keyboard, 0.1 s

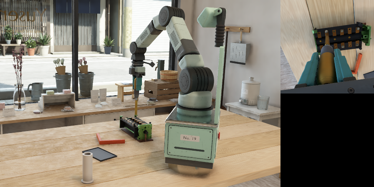R -7 367 1998, 0 100 0, 49 0 -87, 30. Camera 623, 1 20 98, 100 -3 0

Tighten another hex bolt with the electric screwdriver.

> x10
